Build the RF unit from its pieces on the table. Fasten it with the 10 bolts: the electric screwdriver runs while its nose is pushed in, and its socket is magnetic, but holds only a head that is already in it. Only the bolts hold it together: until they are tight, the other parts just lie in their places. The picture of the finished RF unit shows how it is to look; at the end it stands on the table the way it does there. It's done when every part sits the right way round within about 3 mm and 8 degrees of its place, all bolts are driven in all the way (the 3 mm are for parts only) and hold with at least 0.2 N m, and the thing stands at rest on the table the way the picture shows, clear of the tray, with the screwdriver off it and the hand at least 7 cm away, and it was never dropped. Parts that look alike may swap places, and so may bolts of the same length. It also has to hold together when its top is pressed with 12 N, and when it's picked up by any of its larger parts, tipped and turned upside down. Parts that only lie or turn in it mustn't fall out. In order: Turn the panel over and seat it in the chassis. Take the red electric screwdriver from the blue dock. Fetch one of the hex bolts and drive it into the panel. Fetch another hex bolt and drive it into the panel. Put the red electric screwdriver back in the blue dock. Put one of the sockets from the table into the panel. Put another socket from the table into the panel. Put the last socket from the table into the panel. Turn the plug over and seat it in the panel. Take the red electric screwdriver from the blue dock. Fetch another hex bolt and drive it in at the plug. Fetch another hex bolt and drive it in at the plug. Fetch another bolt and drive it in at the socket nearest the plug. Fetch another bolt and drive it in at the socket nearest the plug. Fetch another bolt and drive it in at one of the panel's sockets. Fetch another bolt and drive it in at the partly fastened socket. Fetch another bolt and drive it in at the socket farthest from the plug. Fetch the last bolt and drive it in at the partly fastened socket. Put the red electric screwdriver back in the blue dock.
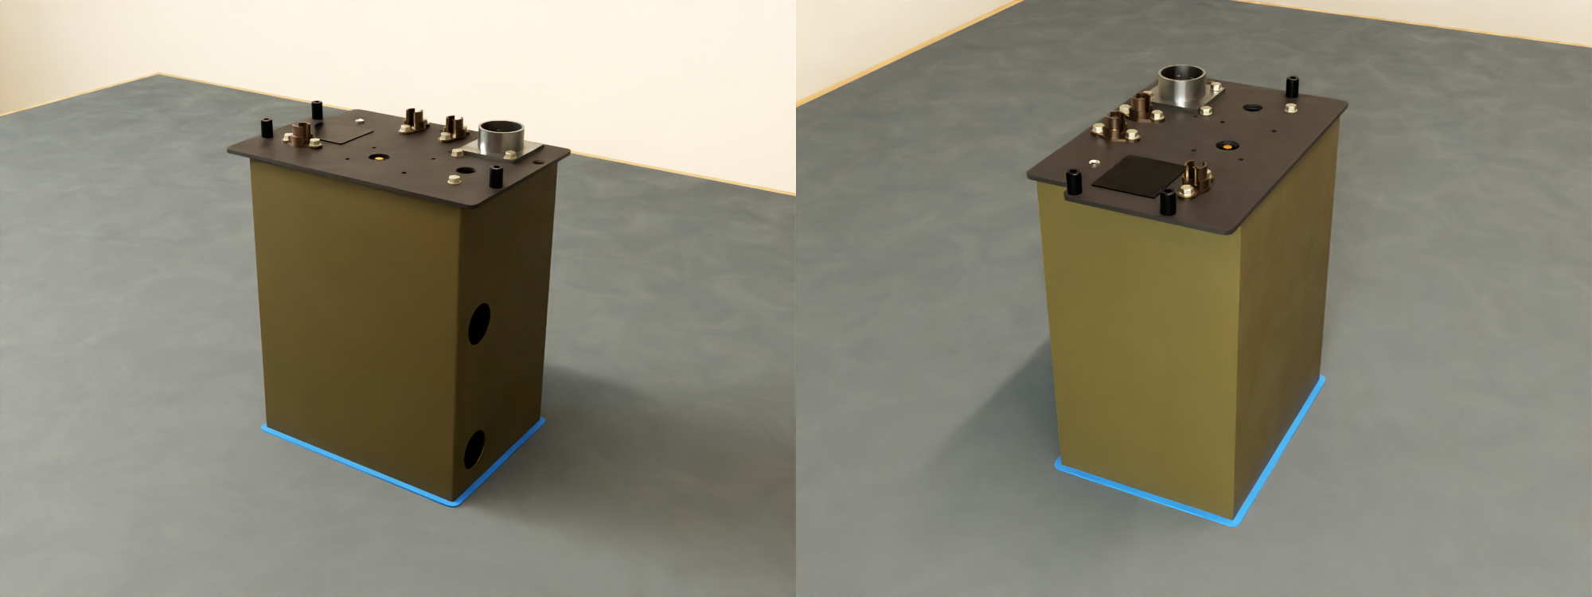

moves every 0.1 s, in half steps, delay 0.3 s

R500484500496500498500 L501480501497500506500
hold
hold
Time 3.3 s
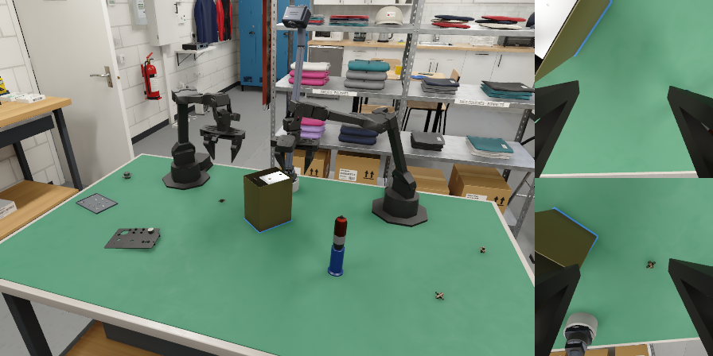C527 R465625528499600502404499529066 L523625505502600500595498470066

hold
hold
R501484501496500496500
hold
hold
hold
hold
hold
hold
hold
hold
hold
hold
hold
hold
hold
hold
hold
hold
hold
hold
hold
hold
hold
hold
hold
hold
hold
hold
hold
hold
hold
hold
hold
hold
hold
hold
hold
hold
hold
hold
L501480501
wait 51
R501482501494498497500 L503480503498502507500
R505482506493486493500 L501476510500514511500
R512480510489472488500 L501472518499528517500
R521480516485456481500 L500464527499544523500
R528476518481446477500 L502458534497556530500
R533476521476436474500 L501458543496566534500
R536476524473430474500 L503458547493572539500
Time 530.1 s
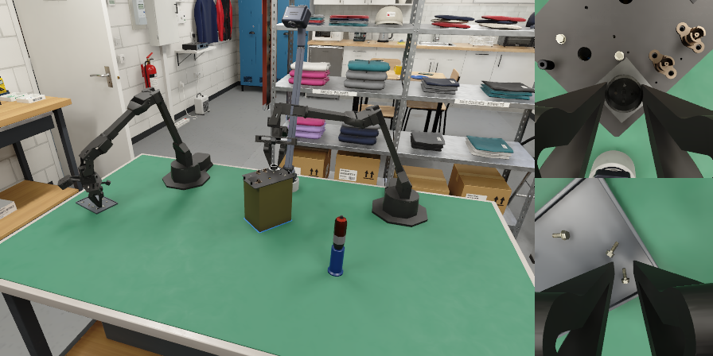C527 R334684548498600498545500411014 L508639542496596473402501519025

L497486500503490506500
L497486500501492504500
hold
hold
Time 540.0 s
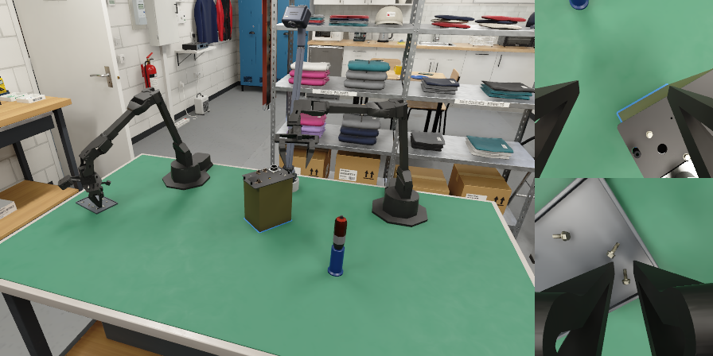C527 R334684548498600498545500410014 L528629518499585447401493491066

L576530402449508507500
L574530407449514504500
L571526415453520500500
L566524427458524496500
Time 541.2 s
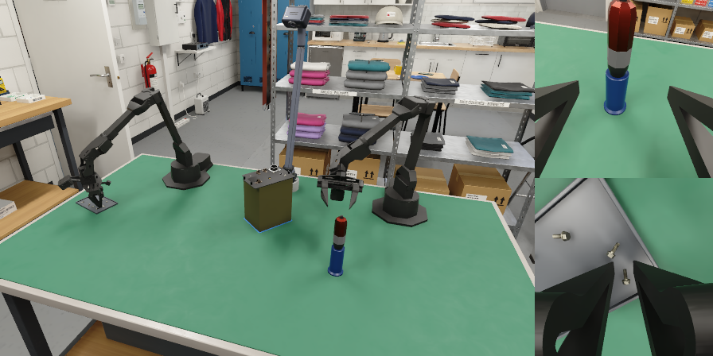C527 R334684548498600498545500410014 L559647483484537409401492514066

hold
hold
hold
hold
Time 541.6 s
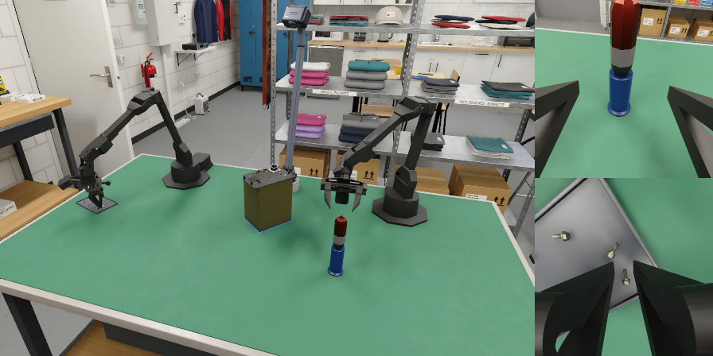C527 R334684548498600498545500410014 L561648482481535408402494518066

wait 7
L502486496
L494488484497492503500
L484490468497484503500
L474494445497472503500
L466500428497464503500
L468504415499462501500
L472506408499468501500
L481504409497478503500
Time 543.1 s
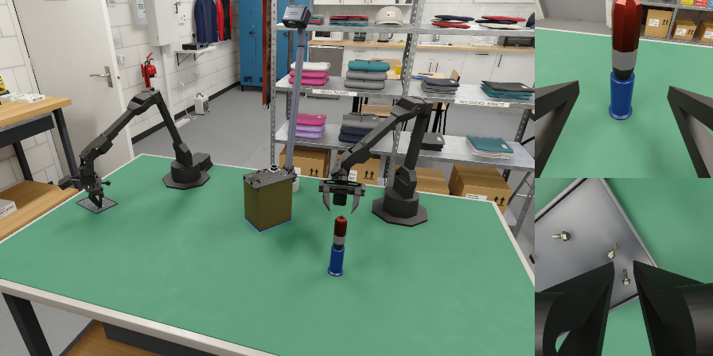C527 R334684548498600498545500410014 L560649479487535407401495512066

L488502413
L492496423
L493490433
L494484446
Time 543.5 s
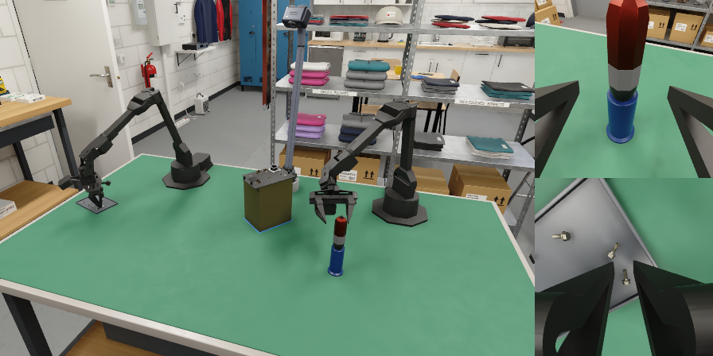C527 R334684548498600499545500410014 L556652467503535407400496495066

L493482457
L494482470
hold
hold
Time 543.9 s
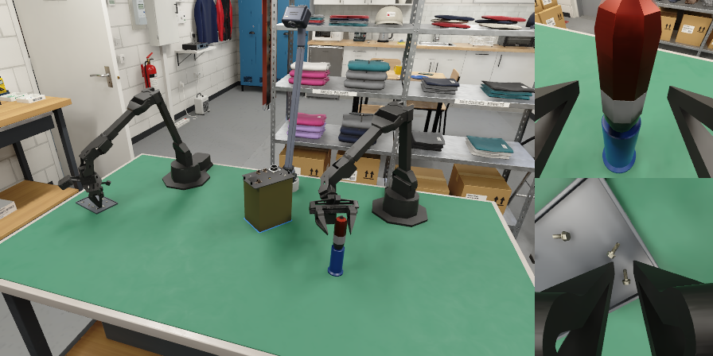C527 R334684548498600499545500410014 L555654457506535407400495492066

hold
hold
hold
hold
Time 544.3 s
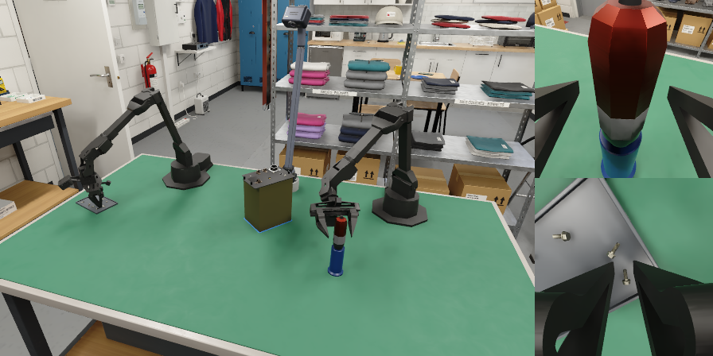C527 R334684548498600499545500410014 L555654454505535407400495493066

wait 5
L495482491496500501460
L495482491496500501460
L495482491497498503460
L495482491496498504460
L496482493496498504460
L496482493496500504463
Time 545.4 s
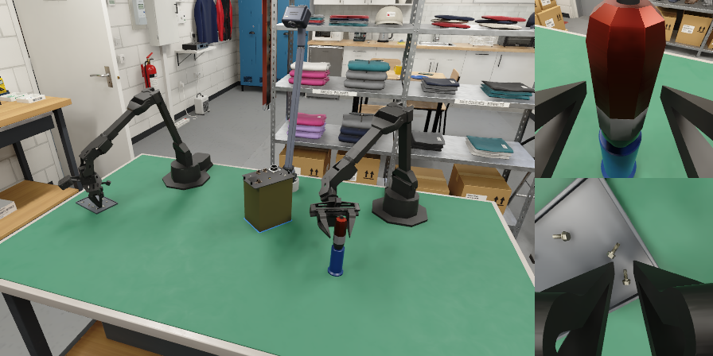C527 R334684548498600499545500410014 L555654454505535407400496493051

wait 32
R494492497497496503500
R496502496497492503500
R499510496497488503500
R500514497
